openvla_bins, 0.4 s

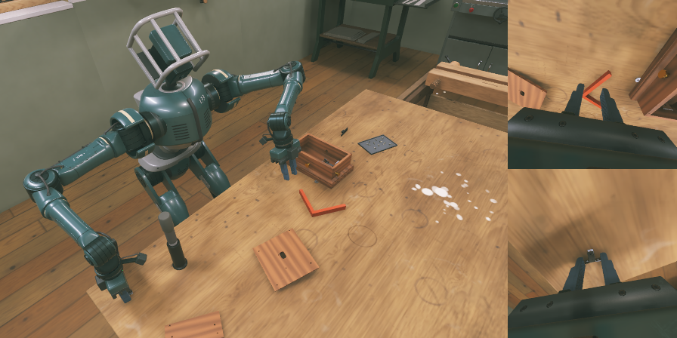R -386 372 969, 5 77 64, 54 52 -66, 30. L 133 18 1184, 23 85 48, 72 -48 51, 31. Base. Camera 905, -5 -76 -65

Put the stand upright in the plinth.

128 126 127 128 128 128 0 127 128 127 128 129 129 72 128 128 128
